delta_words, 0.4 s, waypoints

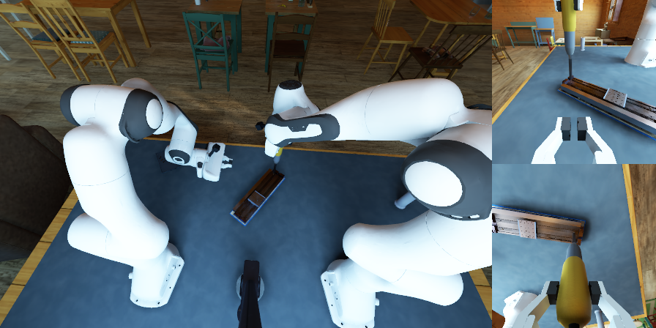R 136 656 570, 1 100 -1, 50 0 86, 34. L -76 786 576, 98 15 -9, -9 0 -100, 8. Camera 904, 0 81 59, 100 0 0

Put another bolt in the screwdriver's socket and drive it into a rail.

R down 4 tipaway 0 close 34 L left 1 down 1 open 1
